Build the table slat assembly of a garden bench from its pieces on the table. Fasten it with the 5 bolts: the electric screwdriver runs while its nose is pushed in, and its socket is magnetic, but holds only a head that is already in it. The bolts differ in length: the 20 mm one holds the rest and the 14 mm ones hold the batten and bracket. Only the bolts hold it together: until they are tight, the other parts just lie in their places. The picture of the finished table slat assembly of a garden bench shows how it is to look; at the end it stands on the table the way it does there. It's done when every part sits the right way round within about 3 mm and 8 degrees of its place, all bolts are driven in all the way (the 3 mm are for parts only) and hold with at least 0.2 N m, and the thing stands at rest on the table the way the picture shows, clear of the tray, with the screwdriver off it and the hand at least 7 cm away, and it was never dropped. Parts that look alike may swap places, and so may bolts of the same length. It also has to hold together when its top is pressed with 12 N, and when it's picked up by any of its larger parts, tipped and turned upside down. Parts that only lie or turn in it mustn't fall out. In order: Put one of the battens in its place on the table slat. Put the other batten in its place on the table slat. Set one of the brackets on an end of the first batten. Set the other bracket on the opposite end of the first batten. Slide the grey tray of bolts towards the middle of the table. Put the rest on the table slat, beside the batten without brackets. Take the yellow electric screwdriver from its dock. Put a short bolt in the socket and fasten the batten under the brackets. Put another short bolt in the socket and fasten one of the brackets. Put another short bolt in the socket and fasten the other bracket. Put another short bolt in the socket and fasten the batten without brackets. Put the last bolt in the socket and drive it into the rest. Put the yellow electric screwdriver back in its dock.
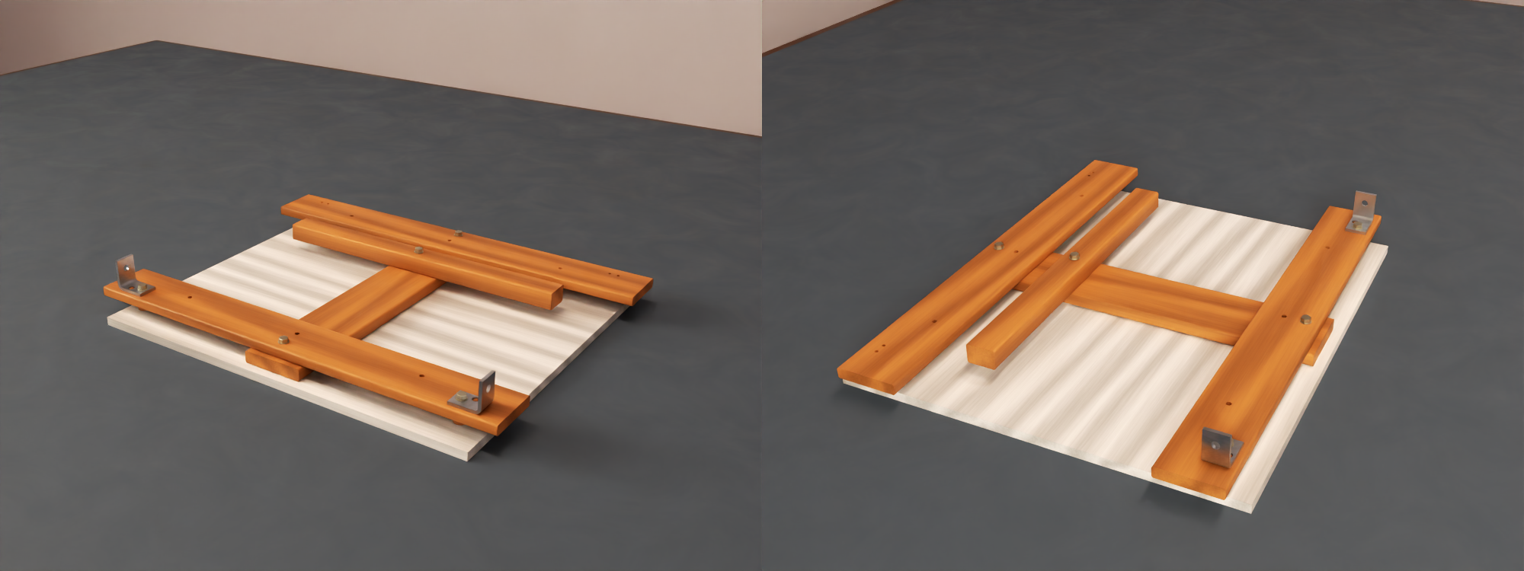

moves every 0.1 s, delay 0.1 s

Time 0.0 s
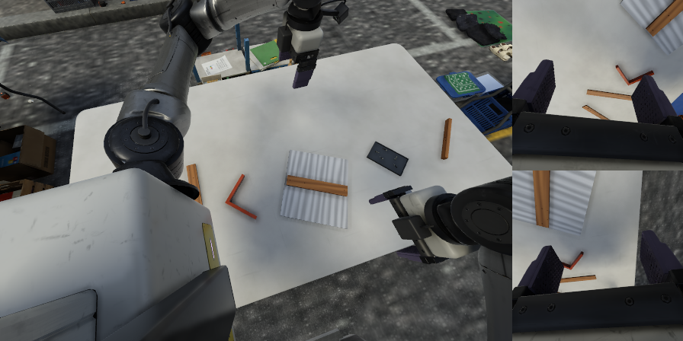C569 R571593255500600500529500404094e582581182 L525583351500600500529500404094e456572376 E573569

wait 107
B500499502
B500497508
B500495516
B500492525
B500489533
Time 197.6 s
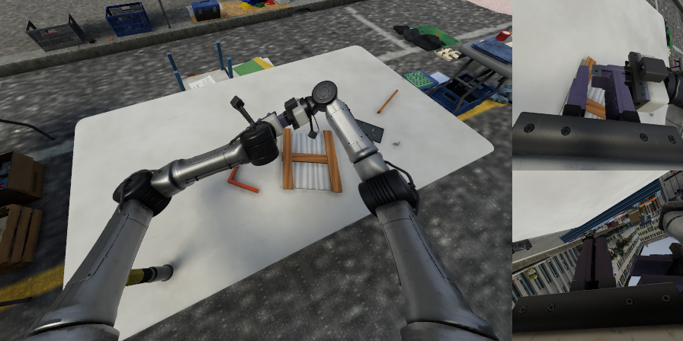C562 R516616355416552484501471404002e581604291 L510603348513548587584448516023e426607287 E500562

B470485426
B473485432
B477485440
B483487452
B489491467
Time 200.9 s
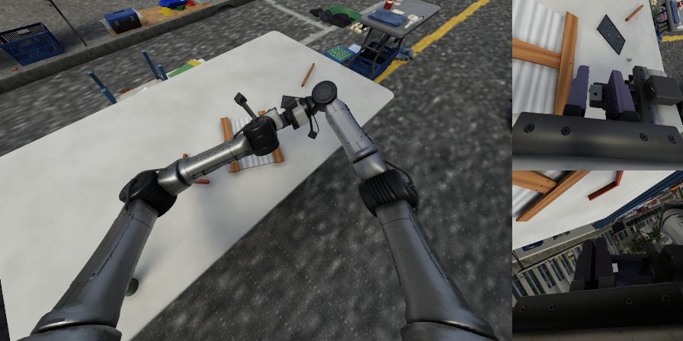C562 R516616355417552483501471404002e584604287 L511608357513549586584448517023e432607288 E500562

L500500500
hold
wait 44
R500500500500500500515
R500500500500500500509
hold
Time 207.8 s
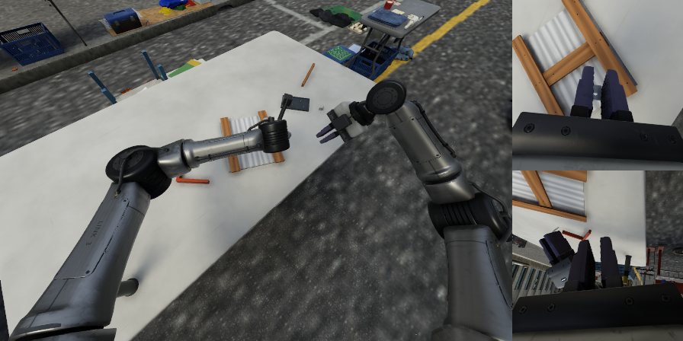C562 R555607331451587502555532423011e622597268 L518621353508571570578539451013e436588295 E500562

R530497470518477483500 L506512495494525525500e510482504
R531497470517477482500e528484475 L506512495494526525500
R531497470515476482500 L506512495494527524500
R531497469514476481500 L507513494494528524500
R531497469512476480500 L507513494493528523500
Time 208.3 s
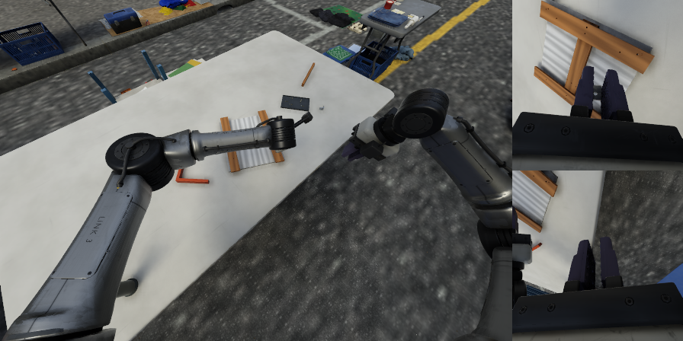C562 R569605317474596513586529459011e634591258 L520626350506580560532555423013e441581296 E500562

R529497472511477481500 L506513494493528522500
R526497476508480483500 L506512495493529521500
R521498480506484486500 L507512495493530520500
R514498486504488490500 L506513495492530519500e515494500
R508499492502493494500e505494491 L506513495492531518500
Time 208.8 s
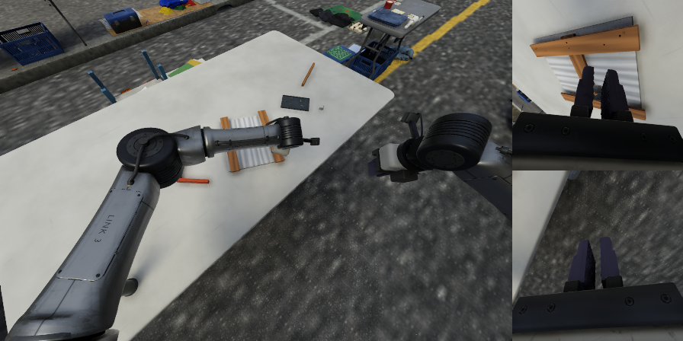C562 R583604304497597525600504496011e644584244 L524633348501588547468545417013e448577296 E500562

R503499497501497497500 L506512495492531517500
L507512494491532516500
L507513494491532515500
L506513494491532514500
L505514495492529512500
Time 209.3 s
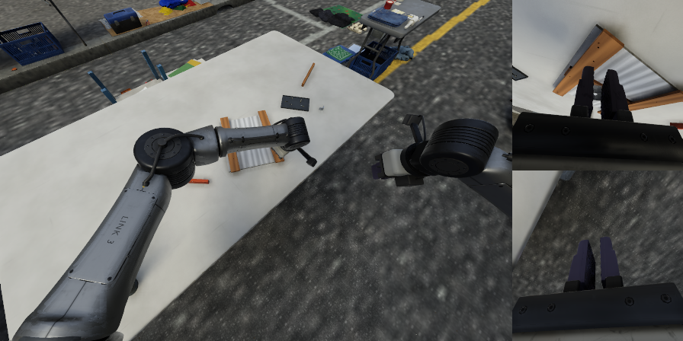C562 R584604302499597526600500501011e645583241 L528640345497595532415514450013e457577295 E500562

L505516496493524510500
L503516497495518507500
L502515498497511504500
L501511500499505502500
L500508500
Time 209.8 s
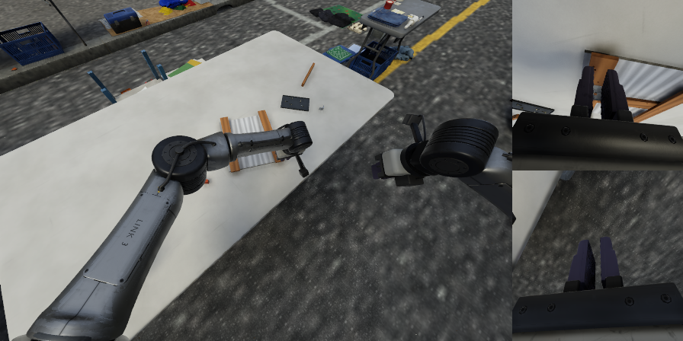C562 R584603302499597526600501500011e645583241 L529647343494597525403501475013e462581294 E500562

L500504500
L500501500500500500500
hold
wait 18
L499502500
L499504501499500500500
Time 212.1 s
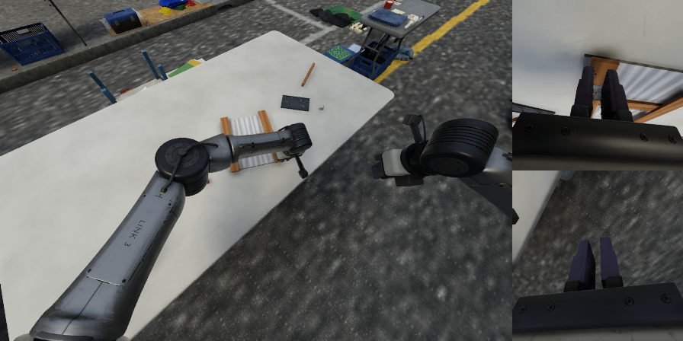C562 R584603302499597526600501500011e645583241 L529649343494597525403500475013e463582294 E500562

L499507502
L500509502499501500500
L499510502499501500500
L499509501
L499507501
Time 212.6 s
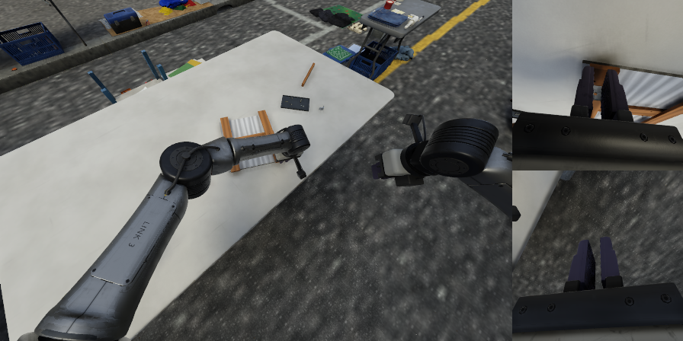C562 R584603302499597526600501500011e645583241 L529653344494597523403500476013e464585293 E500562

hold
L500501500
hold
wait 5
L501501501499500499500
L501502501
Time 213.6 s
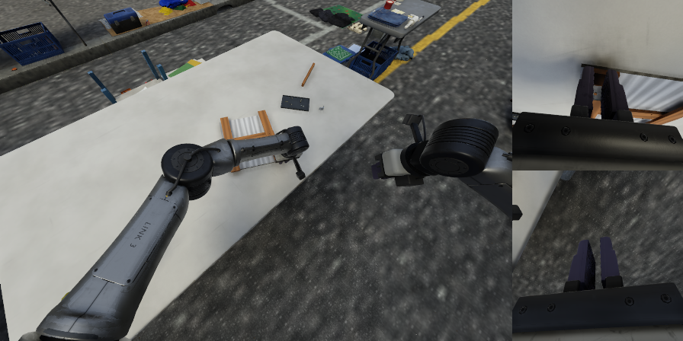C562 R584603302499597526600501500011e645583241 L529654344494597523403500476013e464586293 E500562

L501503500
L500503500
L500504500
L500504500e502499499
L500504500
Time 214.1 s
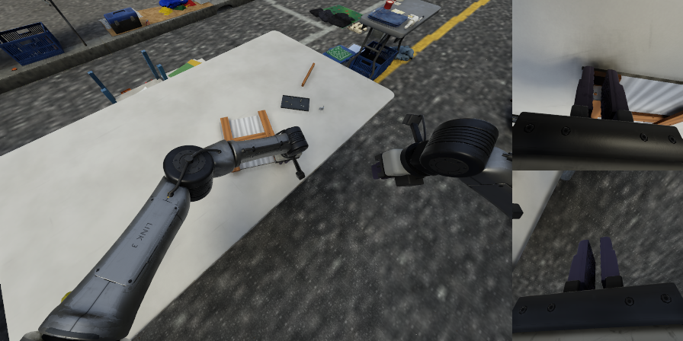C562 R584604302499597526600501500011e645583241 L529656345495597522403500476013e464587293 E500562

hold
L500502500
R500500500
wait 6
L500502500
hold
hold
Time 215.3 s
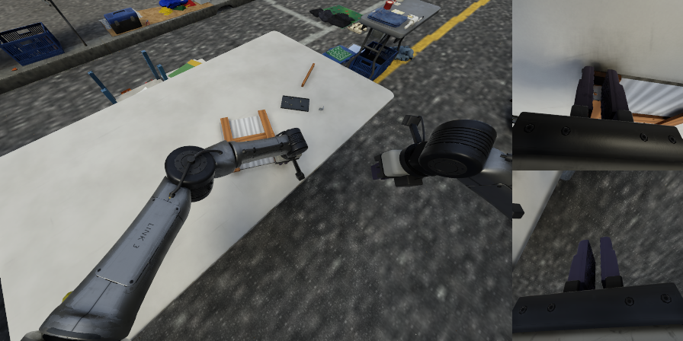C562 R584604302499597526600501500011e645583241 L529657345495597523403500476013e465587292 E500562

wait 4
L499503500
hold
L500504500
hold
hold
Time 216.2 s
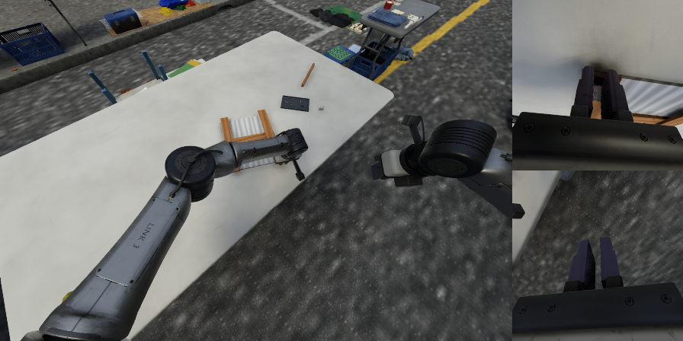C562 R584604302499597526600501500011e645583241 L529657345495597523403500476013e465588292 E500562

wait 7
L499503500
L499502500
L499500499
L500498499
L501496500
L501494500
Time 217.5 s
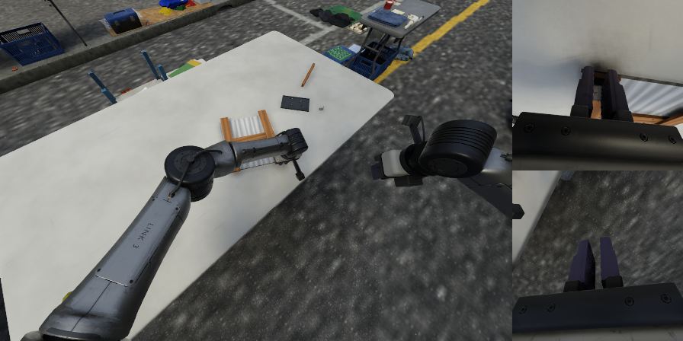C562 R584604302499597526600501500011e645583241 L529657344495597523403500476013e465587293 E500562

L501495500
L500497500
hold
L500499500
hold
hold
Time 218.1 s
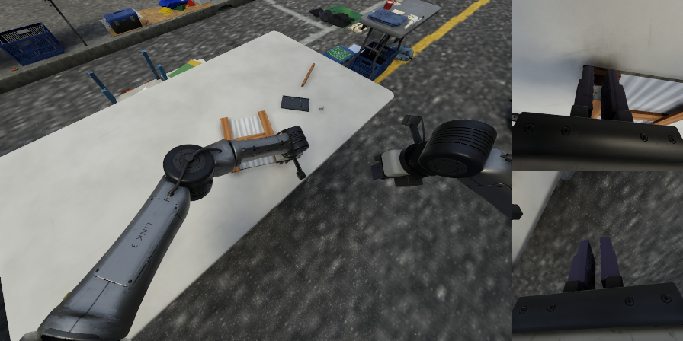C562 R584604302499597526600501500011e645583241 L529655344495597523403500476013e465586293 E500562

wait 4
L500501500501500501500
L499503499
L500503499
L500504500
L500504501
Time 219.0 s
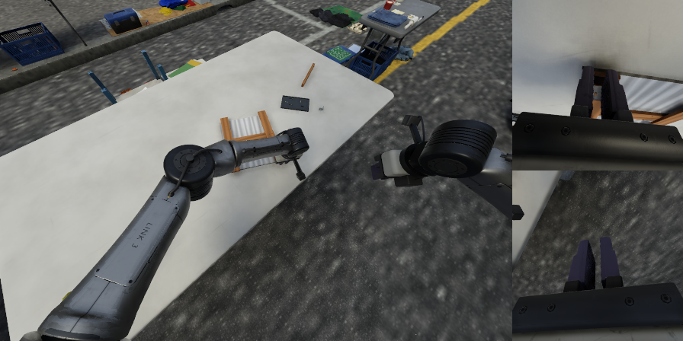C562 R584604302499597526600501500011e645583241 L529656344494597523403500476013e465587293 E500562

L500504500
L500503500
hold
hold
hold
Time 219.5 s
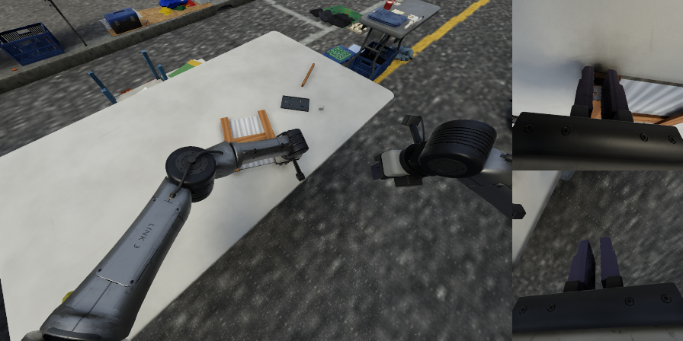C562 R584604302499597526600501500011e645583241 L529658344494597523403500476013e465588292 E500562

hold
hold
hold
L500501499
hold
L500502499
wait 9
L500502499499500500514
L500502499499500500508
hold
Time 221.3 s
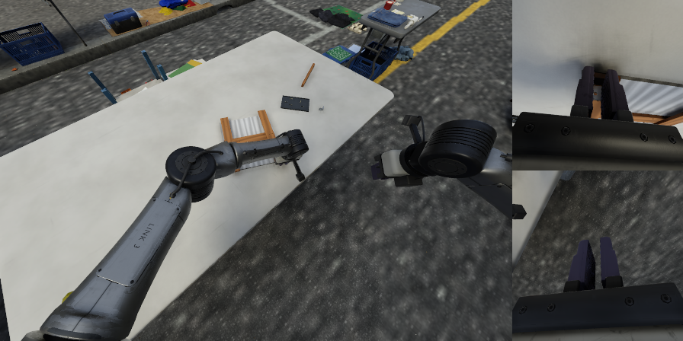C562 R584604303499597526600501500011e645583241 L529658344494597524403500476013e465588292 E500562

hold
L500499500
L500497501
L500493501
L500486500
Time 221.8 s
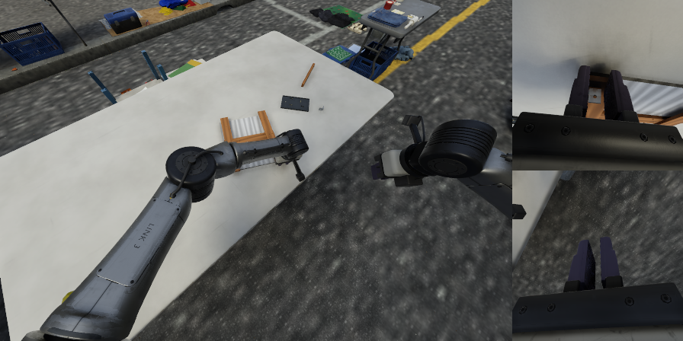C562 R584604302499597526600501500011e645583241 L529657344494597523403499476021e465588292 E500562

L500482500
L500484500
L500489500
L500495500
hold
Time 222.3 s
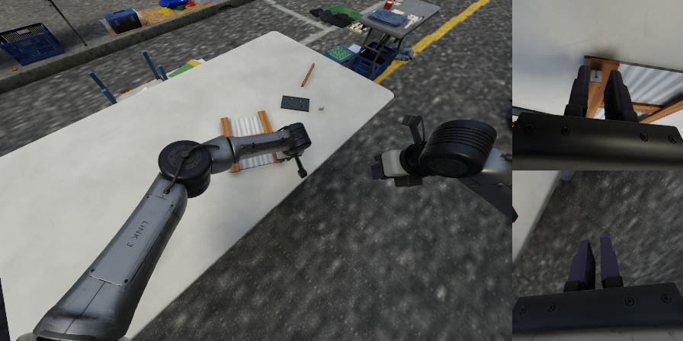C562 R584604302499597526600501500011e645583241 L529650344494597523403500476021e463584293 E500562

L500500500
hold
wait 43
R500497500 L500497500e499494501
R500490500e500491500 L500490500e499487501
R500482500e500481500 L500481501e499480500
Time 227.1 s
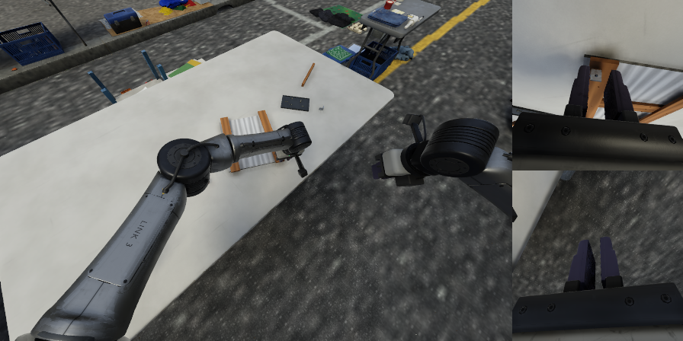C562 R584603302499597526600501500011e645582241 L529649344494597523403499476021e463582294 E500562

R500477500e500475499 L500477501e500476499
R500480500e500479499 L500481500
R500486500 L500486499
hold
hold
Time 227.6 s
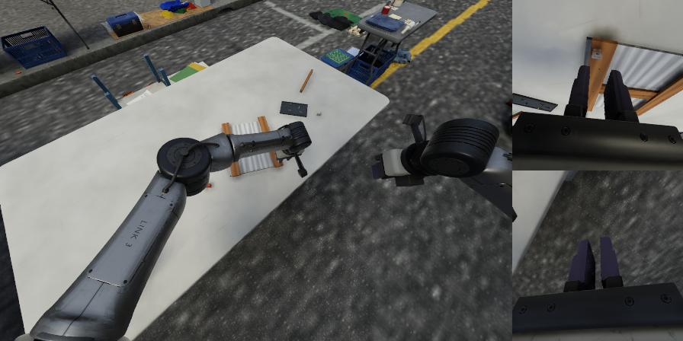C562 R584603302499597526600501500011e645582241 L529649344494597523403499476021e464582294 E500562

hold
hold
hold
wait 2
L497498499501498499500
L492496497501494498500
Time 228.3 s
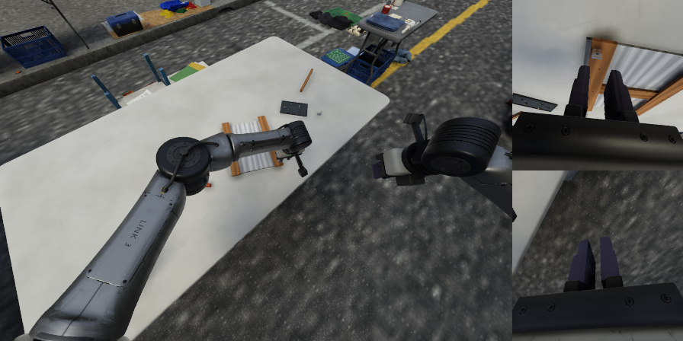C562 R584603302499597526600501500011e645582241 L529649344494597523403499476021e464581294 E500562

L483491494502489497500
L475487492503483495500
L467482490505477493500
L462479488505473492500
L460477486505471491500e450483501
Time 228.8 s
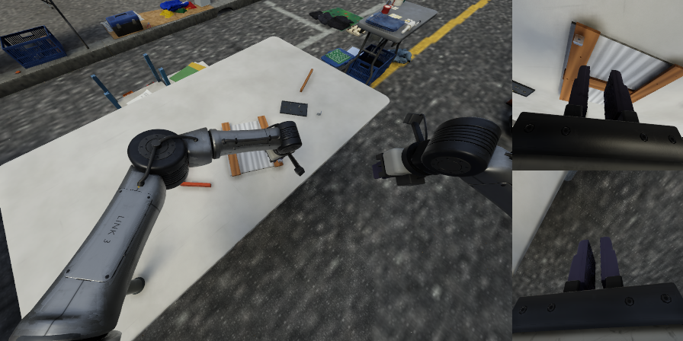C562 R584603302499597526600501500011e645582241 L519643341495596527412508454021e449577296 E500562

L459477485505470490500
L459476485505470490500
L458477485505470489500
L458477486505471489500
L459477487505471489500e454490487
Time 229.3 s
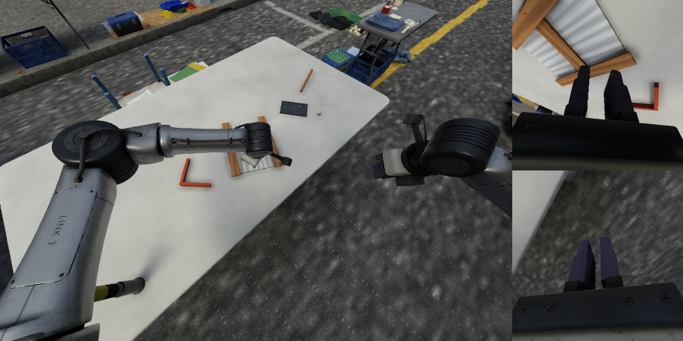C562 R584603302499597526600501500011e645582241 L496630332497594535455530416021e418570294 E500562

Re500501501 L459476486504471488500
L459476485504471488500e455493482
L457478485504471488500
L458475486505471487500
L458477486504471486500
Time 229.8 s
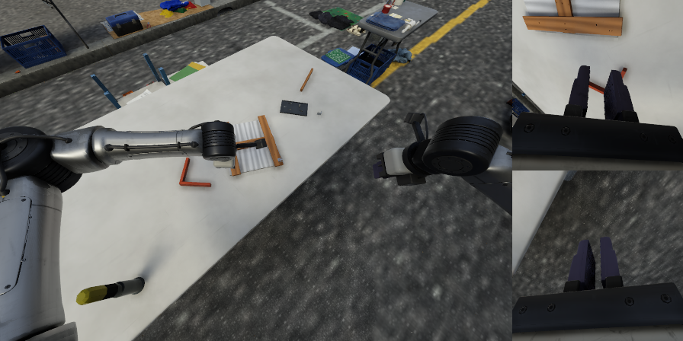C562 R584602302499597526600501500011e645582242 L477618325497591541504541409021e400566286 E500562

L459476485504472486500
L459477485504473486500
L459477485505473486500e462495467
L458478485504472485500
L458477485504473484500
